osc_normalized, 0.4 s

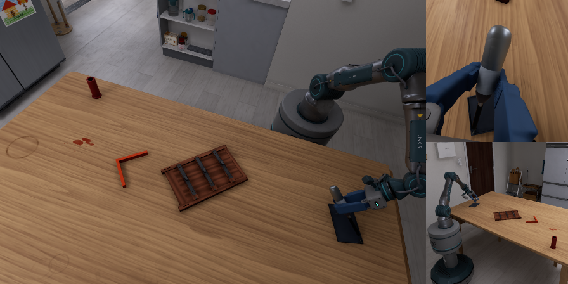R 592 94 83, 17 -64 -75, -89 22 -39, 29. Base. Camera 1109 -304 887, -60 -12 -79, -31 95 9

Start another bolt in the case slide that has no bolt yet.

[0.002, 0.011, -0.033, 0.012, -0.008, -0.013, 0.99, 0.000, 0.000, 0.000]
